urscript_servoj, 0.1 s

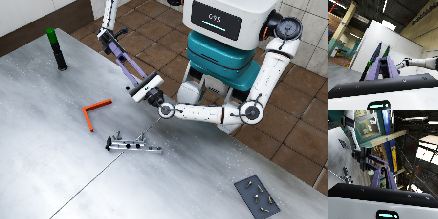R joints 75 92 -113 113 35 59 -28, 406 -246 1017, 48 84 26, 32 -44 84, 16. L joints 50 8 -73 74 -2 44 -90, 419 -224 1025, -12 -90 41, -81 32 48, 26. Torso joints 313. Base. Camera 1000 405 1723, -52 -38 -76, -60 80 1
servoj([1.3003, 1.6051, -1.9660, 1.9734, 0.6070, 1.0356, -0.4890]) # right
rq_move(224) # right
servoj([0.8704, 0.1339, -1.2687, 1.2948, -0.0361, 0.7640, -1.5654]) # left
rq_move(204) # left
set_torso([0.313])
set_base([0.000, 0.000, 0.0000])

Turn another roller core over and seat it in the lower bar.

servoj([1.2963, 1.6126, -1.9668, 1.9670, 0.6000, 1.0489, -0.4838]) # right
rq_move(236) # right
servoj([0.8653, 0.1438, -1.2676, 1.2964, -0.0375, 0.7733, -1.5660]) # left
set_base([0.000, 0.000, -0.0003])
